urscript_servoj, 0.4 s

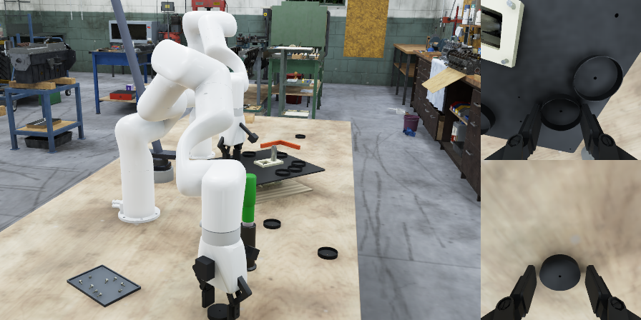R joints -17 41 -38 104 34 47 -131, 426 -762 27, 0 0 -100, 87 -50 0, 64. L joints 47 -4 11 142 1 42 30, 273 -1 112, 0 0 -100, -43 -90 0, 51. Camera 630 -1581 596, -19 94 -29, 98 21 2
servoj([-0.2882, 0.7213, -0.6603, 1.8080, 0.5864, 0.8177, -2.2889]) # right
rq_move(72) # right
servoj([0.8132, -0.0678, 0.1846, 2.4820, 0.0248, 0.7311, 0.5310]) # left
rq_move(109) # left

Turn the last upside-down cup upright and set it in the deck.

servoj([-0.2907, 0.7243, -0.6564, 1.8097, 0.5896, 0.8116, -2.2914]) # right
servoj([0.8134, -0.0656, 0.1851, 2.4829, 0.0241, 0.7282, 0.5312]) # left
rq_move(136) # left
